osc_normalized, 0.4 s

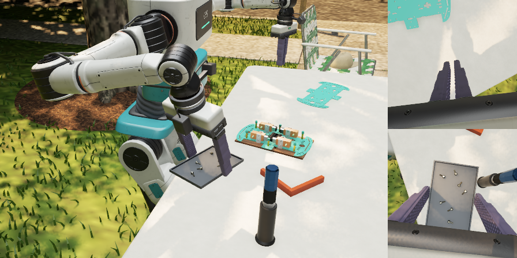R 282 -498 202, 15 29 -95, 89 -47 0, 96. L 380 430 149, 0 0 -100, -49 -87 0, 9. Base. Camera 451 -1186 658, -25 85 -47, 96 27 -1

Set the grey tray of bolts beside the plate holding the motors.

[0.043, 0.440, 0.049, 0.005, -0.006, 0.182, -0.33, 0.000, 0.000, 0.000, 0.000, 0.000, 0.000, 0.85, 0.000, 0.000, 0.000]
